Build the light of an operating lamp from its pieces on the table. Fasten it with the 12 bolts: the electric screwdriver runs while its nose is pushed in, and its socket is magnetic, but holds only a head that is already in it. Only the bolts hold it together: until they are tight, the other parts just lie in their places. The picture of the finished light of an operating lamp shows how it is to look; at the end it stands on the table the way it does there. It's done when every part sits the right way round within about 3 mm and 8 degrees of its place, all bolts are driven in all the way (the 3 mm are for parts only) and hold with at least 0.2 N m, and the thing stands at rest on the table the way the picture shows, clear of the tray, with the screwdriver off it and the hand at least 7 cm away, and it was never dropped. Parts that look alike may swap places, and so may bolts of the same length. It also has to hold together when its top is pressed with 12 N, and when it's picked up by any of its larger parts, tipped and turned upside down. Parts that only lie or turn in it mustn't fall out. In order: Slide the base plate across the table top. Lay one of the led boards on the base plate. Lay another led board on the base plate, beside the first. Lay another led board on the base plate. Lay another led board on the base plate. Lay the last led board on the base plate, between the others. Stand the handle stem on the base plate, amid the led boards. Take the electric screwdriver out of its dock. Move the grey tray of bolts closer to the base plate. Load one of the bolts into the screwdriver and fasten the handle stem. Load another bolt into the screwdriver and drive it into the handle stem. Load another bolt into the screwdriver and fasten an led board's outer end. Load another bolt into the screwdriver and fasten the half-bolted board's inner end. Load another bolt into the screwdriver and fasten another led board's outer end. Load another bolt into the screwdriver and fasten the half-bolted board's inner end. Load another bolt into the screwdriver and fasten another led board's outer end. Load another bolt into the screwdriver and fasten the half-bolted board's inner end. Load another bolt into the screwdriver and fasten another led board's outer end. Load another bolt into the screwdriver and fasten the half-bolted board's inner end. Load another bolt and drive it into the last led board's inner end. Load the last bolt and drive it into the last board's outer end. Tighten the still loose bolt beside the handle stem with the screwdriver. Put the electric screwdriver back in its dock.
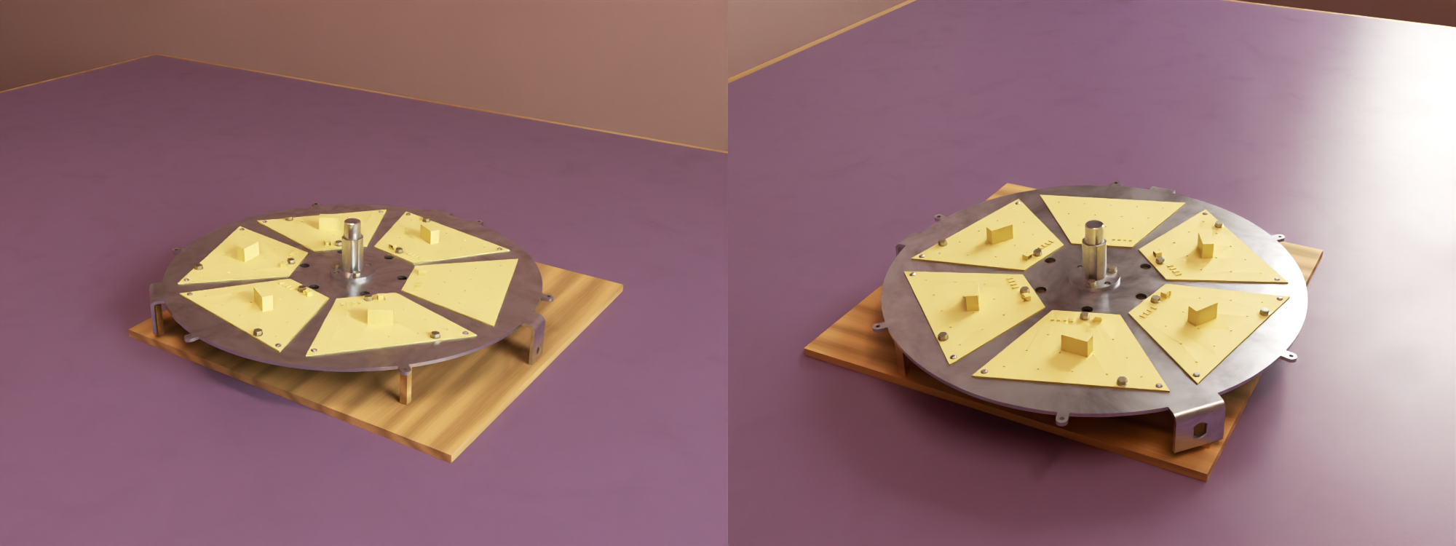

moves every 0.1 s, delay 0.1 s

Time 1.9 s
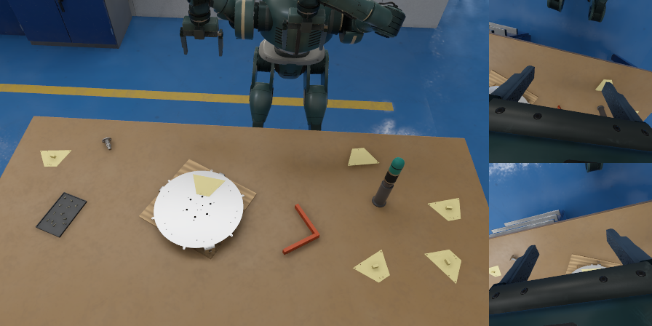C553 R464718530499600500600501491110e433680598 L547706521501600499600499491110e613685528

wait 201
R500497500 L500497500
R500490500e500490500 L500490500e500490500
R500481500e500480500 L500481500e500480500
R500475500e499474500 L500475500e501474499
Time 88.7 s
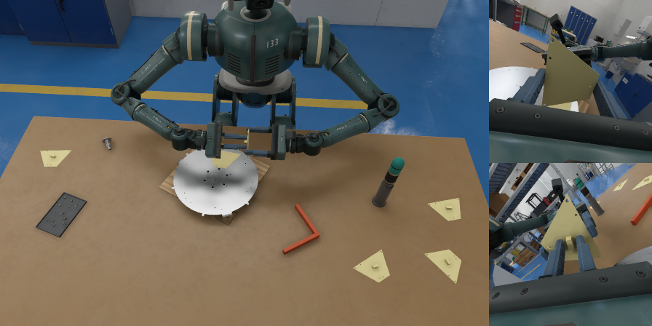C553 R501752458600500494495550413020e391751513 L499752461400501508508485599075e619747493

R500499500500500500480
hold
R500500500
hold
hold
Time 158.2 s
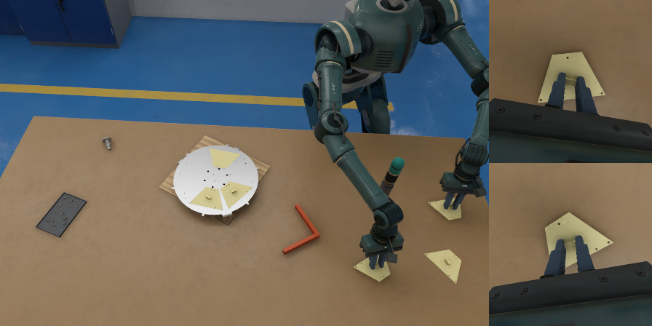C553 R597789368505596474402500480017e560719447 L671789421496597475401500516017e706724501

R497470524502495501500 L491483525501511499500
R496468532503494502500 L488484535502515499500
R495468538503493503500 L487487544502519500500
R495469542504492503500 L486490547502522500500
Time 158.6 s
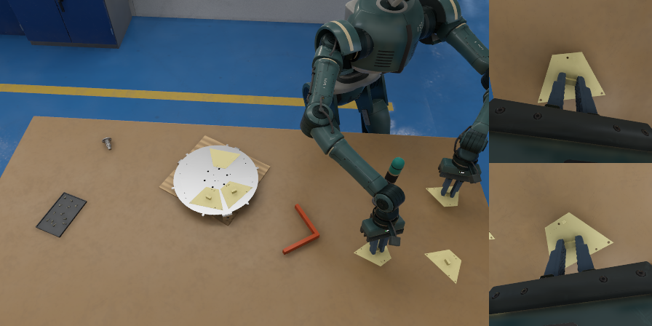C553 R596776379505597476404498472017e546712450 L667782433493597478406501534017e716721506

R494469544504491502500 L485492549502522500500
R493468543504491502500 L484492549502522500500
R493468542504491502500 L485491549501522501500
R494468541504491502500 L485491549501522501500
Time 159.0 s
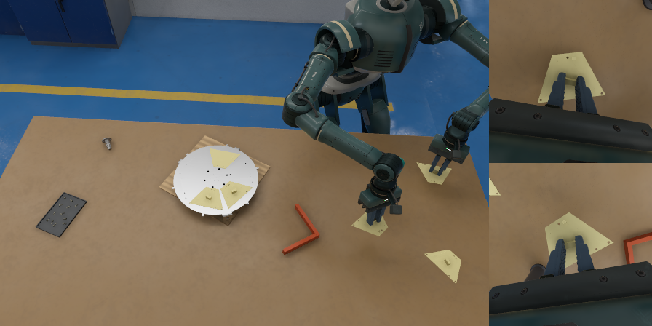C553 R594763397504598481408496460017e533706455 L661778453486597482422500562017e726719513

R493468541504492503500 L485491549501523501500
R494468541504492503500e484487511 L486492547500522501500
R495469542504491502500 L487492542500519502500
R495470543505491502500 L489493534500515502500
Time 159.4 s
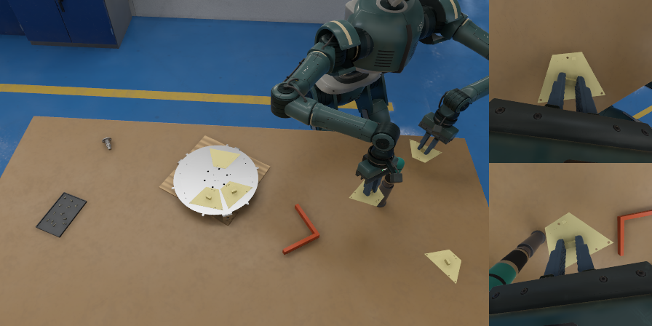C553 R591749414503599486414495449017e526702460 L656774473480597487445500584017e732718518

R495472543505491502500 L492496523500510501500
R498478542504491502500 L495497512500506500500
R503490541504491501500 L498499505
R509505539505491501500
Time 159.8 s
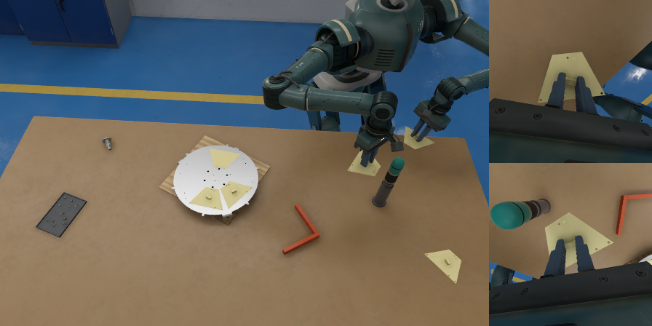C553 R590739432502600491421496438017e522700464 L653772482478597490457500590017e733718519

R515517537504491501500
R518524534504491501500
R518525531504492501500
R515521526503494501500e509501493
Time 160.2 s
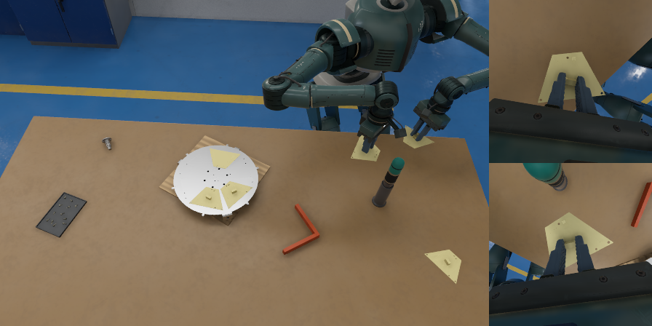C553 R596746447501600497430498428017e524702461 L653773482478597490457500590017e733718519

R510514518502496500500 Le501499500
R506507510
R503503505
R501502501500499500500
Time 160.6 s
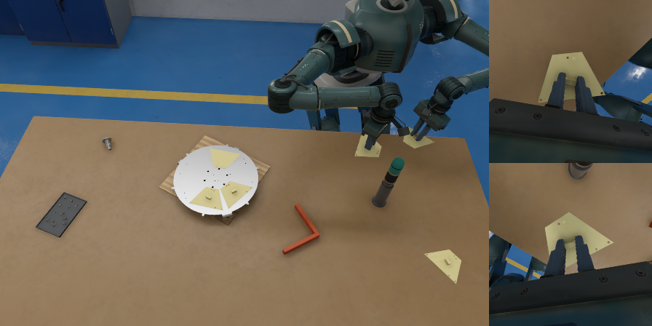C553 R600752454500600499434500425017e526701460 L653772482478597490457500590017e733717519

hold
hold
hold
B500499499
B497494492
